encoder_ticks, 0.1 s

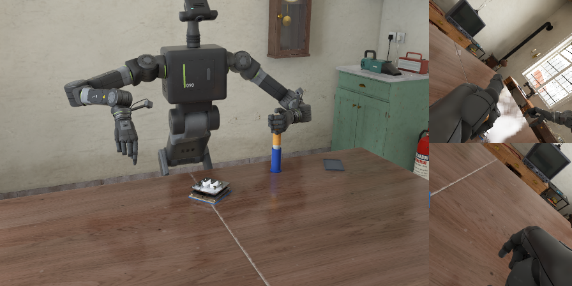R joints 54 71 -51 107 59 -63 35, 500 -367 152, 0 1 -100, 100 2 0, 30, tips 16 16 124, 15 78 125, 6 44 74, -10 40 66, -22 39 59. L joints 16 51 -18 102 137 -46 7, 434 166 228, -24 -97 0, -97 24 -1, 0, tips 54 -100 78, 22 -46 79, 5 -41 76, -12 -43 78, -31 -59 82. Torso joints 277. Base. Camera 1864 -494 671, -90 29 -33, 31 95 -2
2658,2855,1465,3271,2718,1333,2445,30,16,16,124,15,78,125,6,44,74,-10,40,66,-22,39,59,2228,2629,1839,3210,3611,1524,2130,0,54,-100,78,22,-46,79,5,-41,76,-12,-43,78,-31,-59,82,277,0,0,2048

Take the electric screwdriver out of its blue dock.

2658,2855,1465,3271,2718,1333,2445,30,15,15,124,15,78,125,6,44,74,-10,41,65,-22,40,59,2224,2632,1839,3216,3612,1530,2137,0,55,-100,78,22,-45,75,5,-41,73,-12,-42,76,-31,-59,82,277,0,0,2048
